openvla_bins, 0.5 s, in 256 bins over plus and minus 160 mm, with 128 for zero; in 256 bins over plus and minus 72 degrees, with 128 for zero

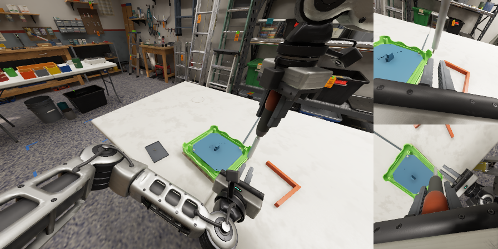R 199 -18 307, 0 79 61, 14 61 -78, 35. L 188 141 390, 62 -35 71, 78 37 -50, 11. Base. Head -6 38. Camera 484, 0 -79 -62

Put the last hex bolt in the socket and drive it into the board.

71 154 169 128 112 115 1 81 125 146 78 110 129 26 128 128 128 128 128
